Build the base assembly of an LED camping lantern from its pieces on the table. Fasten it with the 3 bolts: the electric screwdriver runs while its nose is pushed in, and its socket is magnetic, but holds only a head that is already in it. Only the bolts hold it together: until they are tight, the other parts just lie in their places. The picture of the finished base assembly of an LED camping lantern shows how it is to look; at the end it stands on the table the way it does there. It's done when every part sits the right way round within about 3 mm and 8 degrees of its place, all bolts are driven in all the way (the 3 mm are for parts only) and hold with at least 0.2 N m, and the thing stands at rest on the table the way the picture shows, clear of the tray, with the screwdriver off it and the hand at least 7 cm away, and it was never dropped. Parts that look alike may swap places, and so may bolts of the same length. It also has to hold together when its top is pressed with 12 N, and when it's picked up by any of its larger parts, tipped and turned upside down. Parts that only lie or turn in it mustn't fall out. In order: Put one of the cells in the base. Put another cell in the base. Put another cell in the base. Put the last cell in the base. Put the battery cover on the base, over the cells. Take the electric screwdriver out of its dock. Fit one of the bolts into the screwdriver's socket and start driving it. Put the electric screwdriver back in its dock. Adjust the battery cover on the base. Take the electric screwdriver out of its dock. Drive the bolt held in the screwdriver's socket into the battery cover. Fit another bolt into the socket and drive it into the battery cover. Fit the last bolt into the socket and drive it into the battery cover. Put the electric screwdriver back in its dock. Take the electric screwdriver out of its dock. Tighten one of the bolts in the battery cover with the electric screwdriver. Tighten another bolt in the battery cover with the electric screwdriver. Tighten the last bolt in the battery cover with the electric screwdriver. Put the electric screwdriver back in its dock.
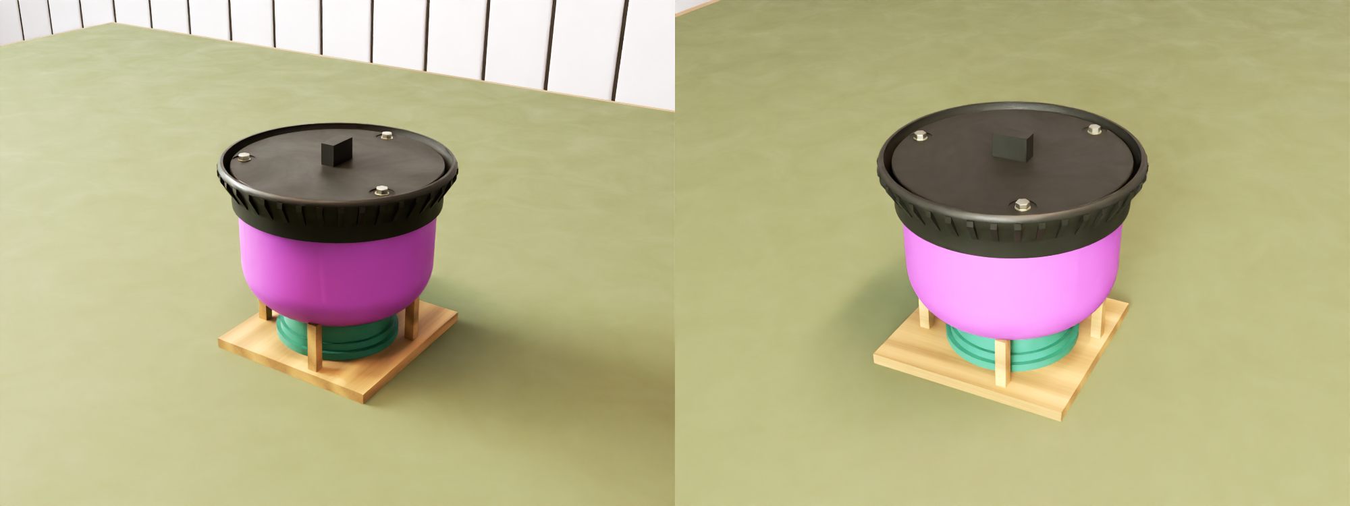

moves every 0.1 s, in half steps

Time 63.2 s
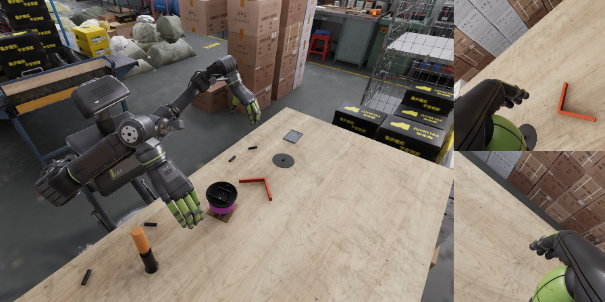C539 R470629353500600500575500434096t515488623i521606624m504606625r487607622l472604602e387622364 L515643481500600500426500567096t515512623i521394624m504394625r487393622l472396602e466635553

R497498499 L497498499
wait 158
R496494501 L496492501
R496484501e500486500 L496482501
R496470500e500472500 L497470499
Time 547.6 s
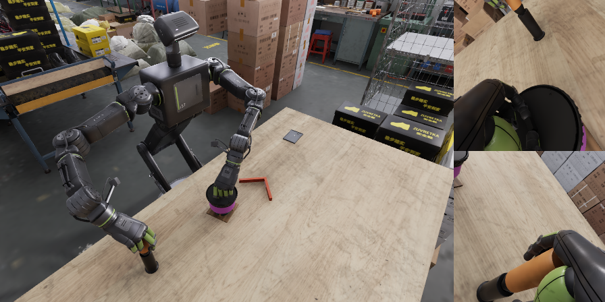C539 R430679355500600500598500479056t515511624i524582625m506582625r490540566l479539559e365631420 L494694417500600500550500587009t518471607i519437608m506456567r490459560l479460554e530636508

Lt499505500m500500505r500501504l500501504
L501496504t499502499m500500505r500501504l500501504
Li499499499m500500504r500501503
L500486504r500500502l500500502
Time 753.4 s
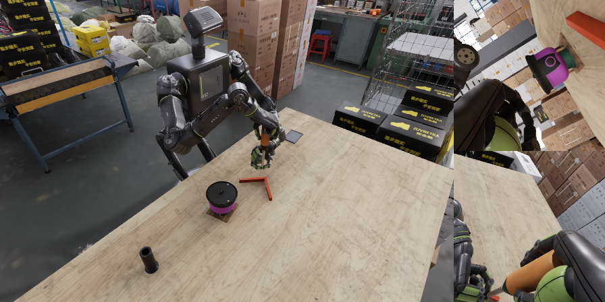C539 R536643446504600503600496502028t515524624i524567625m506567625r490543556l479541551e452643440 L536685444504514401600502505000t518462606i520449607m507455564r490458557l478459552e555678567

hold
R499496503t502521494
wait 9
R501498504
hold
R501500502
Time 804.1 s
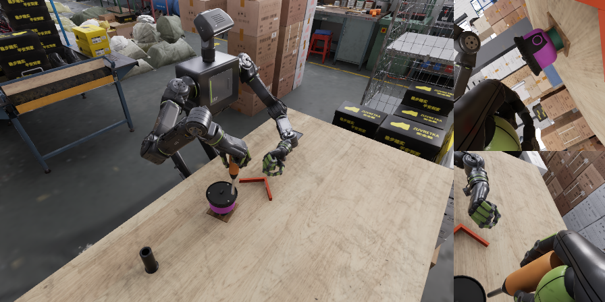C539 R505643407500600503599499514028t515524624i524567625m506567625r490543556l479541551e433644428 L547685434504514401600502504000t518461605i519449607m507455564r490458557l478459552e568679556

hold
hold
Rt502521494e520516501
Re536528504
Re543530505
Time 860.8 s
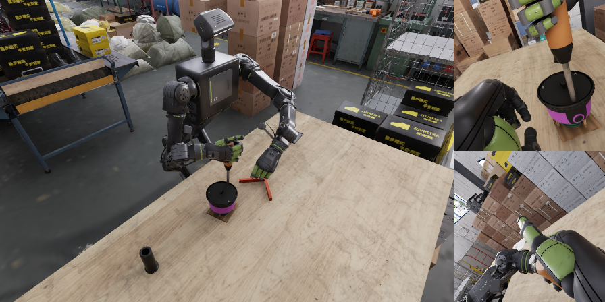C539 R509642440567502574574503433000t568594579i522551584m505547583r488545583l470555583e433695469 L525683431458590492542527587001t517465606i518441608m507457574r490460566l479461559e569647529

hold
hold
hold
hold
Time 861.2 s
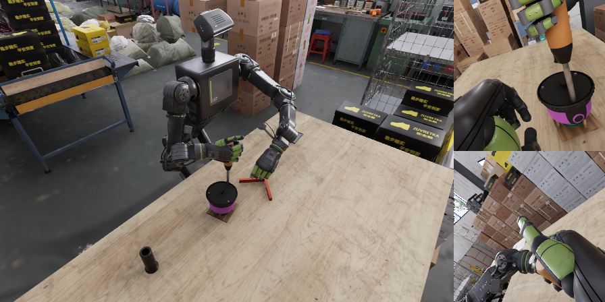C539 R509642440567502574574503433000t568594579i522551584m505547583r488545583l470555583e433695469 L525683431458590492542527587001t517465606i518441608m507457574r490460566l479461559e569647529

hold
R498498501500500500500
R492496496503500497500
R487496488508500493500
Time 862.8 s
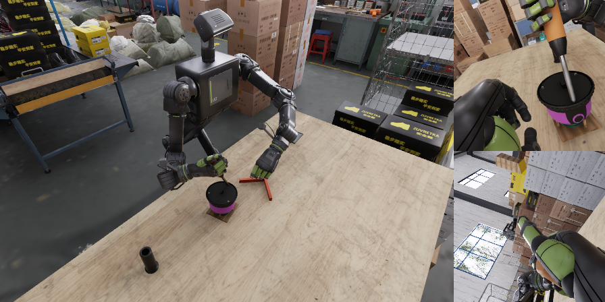C539 R493640423561459567575502434000t568594579i522550583m505547583r488545583l470555583e437698473 L525683431458590492542527587001t517465606i518441608m507457574r490460566l479461559e569647529

R497496497
R500488504
R502476506
R500470506496504506500m500499496e500494487
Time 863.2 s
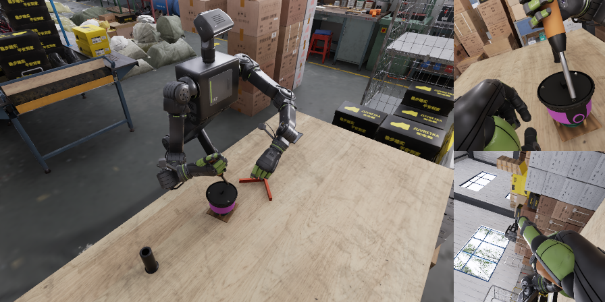C539 R493638422562458567574503433000t568594579i522550583m505547583r489545583l470555583e437697473 L525683431458590492542527587001t517465606i518441608m507457574r490460566l479461559e569647529

R497474510486510514500r500499497
R495480510480514520500
R494484513477518524500i500499497m500499496r500499497l500499499
R495484515477518524500i500499497m500499496
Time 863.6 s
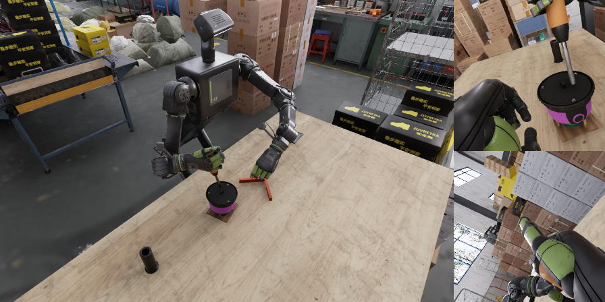C539 R493635424574478564566503425000t566595579i522550582m505546582r489544581l470554582e432696470 L525683431458590492542527587001t517465606i518441608m507457574r490460566l479461559e569647529

R497484514478518526500r500499497
R499488513479518525500i500499497m500499496l500499499
R499490513482516522500r500499497
R500492511487512518500i500499497
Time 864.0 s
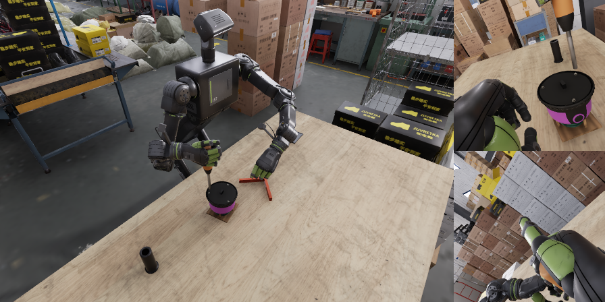C539 R493634426583499555555503417000t566595579i522549581m505545581r489543581l470553581e425693468 L525683431458590492542527587001t517465606i518441608m507457574r490460566l479461559e569647529

Rm500500496r500499497
R500496504i500499497l501499499
hold
Rr500499497
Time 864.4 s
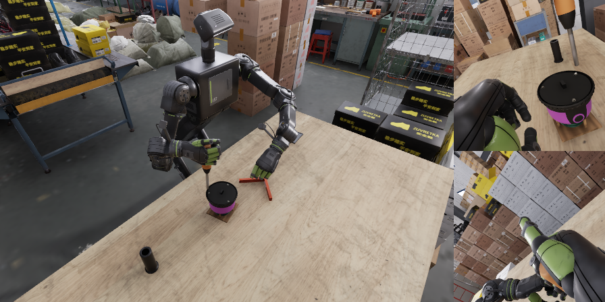C539 R493634426584501554554503416000t566595579i522549581m505545581r489543580l471553581e423692467 L525683431458590492542527587001t517465606i518441608m507457574r490460566l479461559e569647529

Ri500499497l500499499
Rm500500496
hold
Rl500499499
Ri500499497
hold
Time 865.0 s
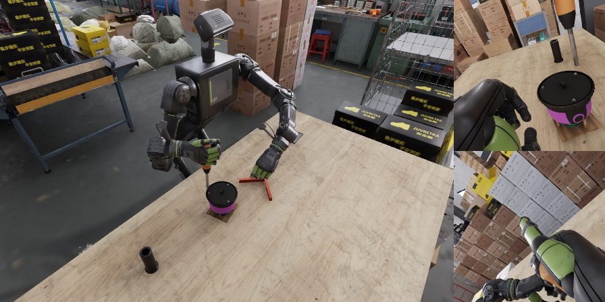C539 R493634426584501554554503416000t566595579i522548581m505544581r489542580l471552581e423692467 L525683431458590492542527587001t517465606i518441608m507457574r490460566l479461559e569647529

R505500507496500501500r500499497
R511506511493500503500l500499499
R511510513493500503500
R507512512494500502500
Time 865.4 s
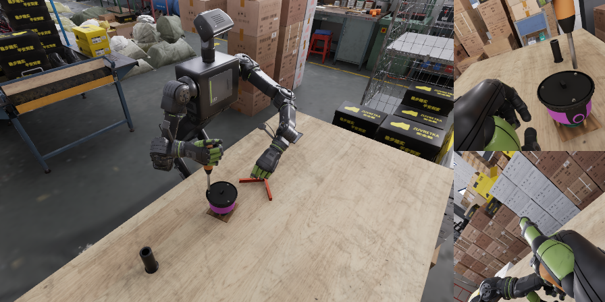C539 R494636427584504554554501416000t566595579i522548581m505544581r489542580l471552580e424693469 L525683431458590492542527587001t517465606i518441608m507457574r490460566l479461559e569647529

R503512507m500500496
R502510506
R500506504
hold
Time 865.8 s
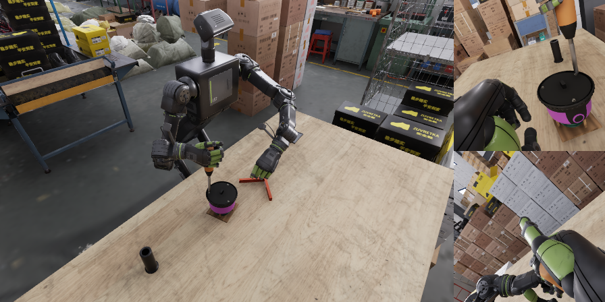C539 R495639428584504554554500416000t566595579i522548581m505544581r489542580l471551580e424695471 L525683431458590492542527587001t517465606i518441608m507457574r490460566l479461559e569647529

hold
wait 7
R503498501
R504500500
R502500499
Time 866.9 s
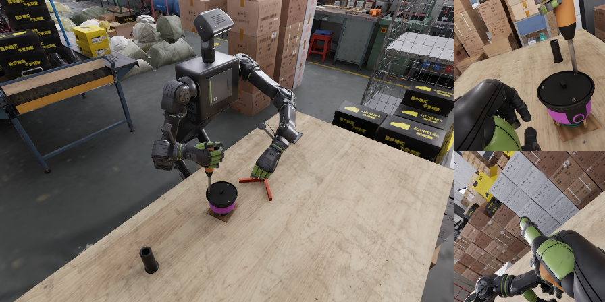C539 R495639428584504554554500416000t566595579i522548581m505544581r489542580l471551580e424695471 L525683431458590492542527587001t517465606i518441608m507457574r490460566l479461559e569647529

R500500500
R498498501
hold
R498498501
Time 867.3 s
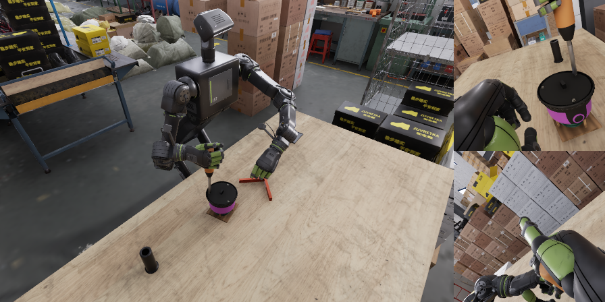C539 R495640427584504554554500416000t566595579i522548581m505544581r489542580l471551580e424695471 L525683431458590492542527587001t517465606i518441608m507457574r490460566l479461559e569647529

hold
hold
hold
hold
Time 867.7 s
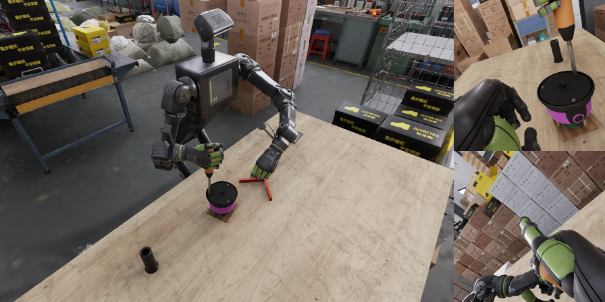C539 R495640427584504554554500416000t566595579i522548581m505544581r489542580l471551580e424695471 L525683431458590492542527587001t517465606i518441608m507457574r490460566l479461559e569647529

hold
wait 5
R500498504498500501500
R500502504
R500504504
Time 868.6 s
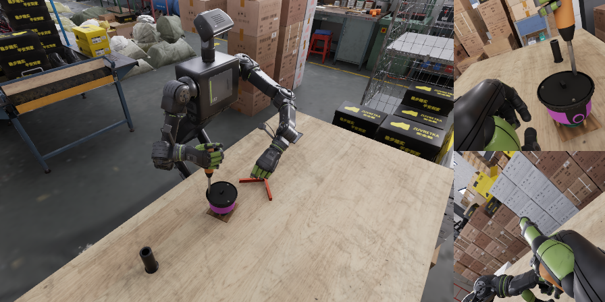C539 R495640427584505554554500416000t566595579i522548581m505544581r489542580l471551580e424695471 L525682431458590492542527587001t517465606i518441608m507457574r490460566l479461559e569647529

R499510503l500499499
R499516503
R499520503
R500520500
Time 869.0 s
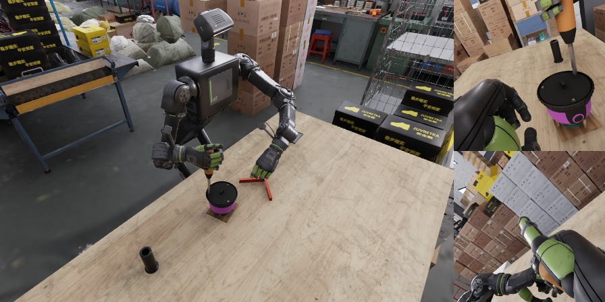C539 R495642428584506554554499416000t566595579i522548581m505544581r489542580l471551580e424695473 L525682431458590492542527587001t517465606i518441608m507457574r490460566l479461559e568647529

R500516500m500500495
R501516497
Ri500499497
R501516497
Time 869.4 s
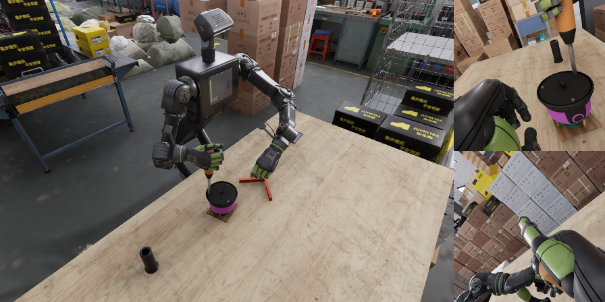C539 R495642428584507554554499416000t566595579i522548581m505544581r489542580l471551581e424695473 L525682432458590492542527587001t517465606i518441608m507457574r490460566l479461559e568647529

hold
R502514499
R504514499
R504516499
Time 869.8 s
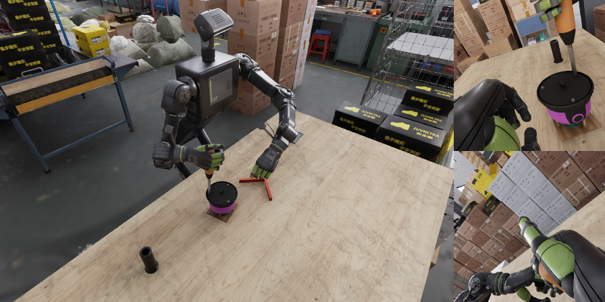C539 R495643428584507554554499416000t567595579i522548581m505544581r489541580l471551580e424695472 L525682432458590492542527587001t517465606i518441608m507457574r490460566l479461559e568647529

hold
R501514497
hold
hold
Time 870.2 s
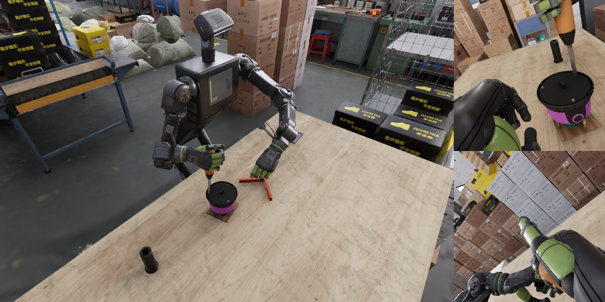C539 R496643428584508554554499416000t567595579i522548581m505544581r489541580l471551580e424695472 L525682431458590492542527587001t517465606i518441608m507457574r490460566l479461559e568647529

R499514498
Ri500499497m500500495r500500496l500499499
R499516498r500499496
hold
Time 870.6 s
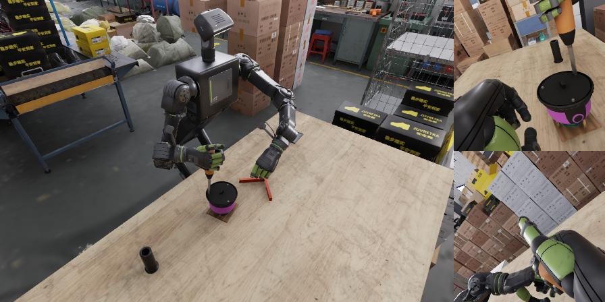C539 R496643428584508554554499416000t567595579i522548581m505543581r489541580l471550580e424695472 L525682432458590492542527587001t517465606i518441608m507457574r490460566l479461559e568647529

R497516499
Rl500499498
R499516498
hold
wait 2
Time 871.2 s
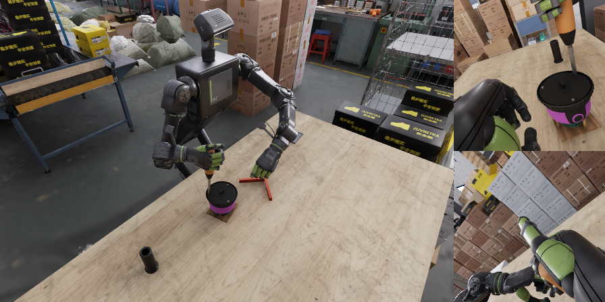C539 R496643428584508554554498416000t567594579i522548581m505543581r489541580l471550580e424695473 L525682432458590492542527587001t517465606i518441608m507457574r490460566l479461559e568647529

hold
hold
R499510496
R499500496
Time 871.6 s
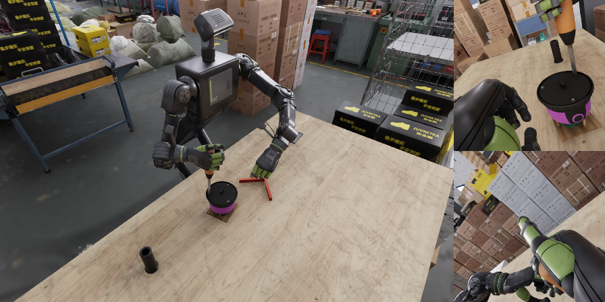C539 R496643428584508554554499416000t567595579i522548581m505543581r489541580l471550580e424695473 L525682432458590492542527587001t517465606i518441608m507457574r490460566l479461559e568647529

R497494497
R496490500
R497492503
hold
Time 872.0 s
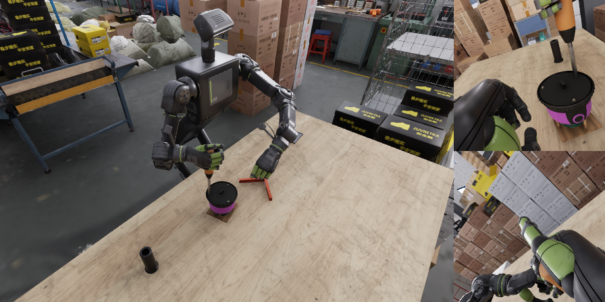C539 R495641427584505554554500416000t566595579i522547581m505543580r489540579l471550580e424695472 L525683431458590492542527587001t517465606i518441608m507457574r490460566l479461559e568647529

hold
R499498503
hold
hold
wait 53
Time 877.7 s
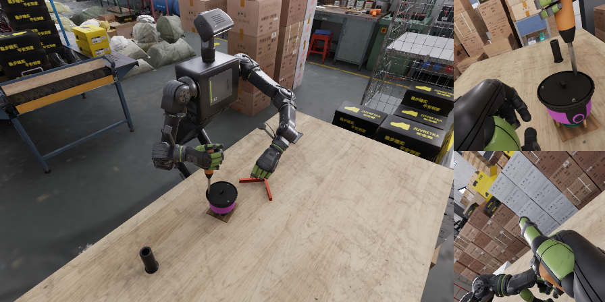C539 R495641427584505554554500416000t566595579i522547581m505543580r489540579l471550580e424695472 L525683431458590492542527587001t517465606i518441608m507457574r490460566l479461559e569647529

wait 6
R498496501502500499500 L505494509
R494494496503500497500 L513490518
R488492490506500493500 L525478531
R482492485511500489500 L533462541
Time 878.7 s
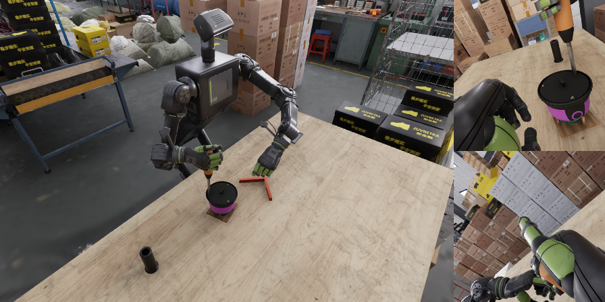C539 R494641425584501555555501416000t566595579i522547581m505543580r489540579l471550580e424695472 L528681434458591492542527587001t517465606i518441608m507457574r490460566l479461559e572646532

R476492481513500489500 L538446545
R475492479513500489500 L542438548
R476494477515500488500 L542438548
R476496477515500488500 L537444548
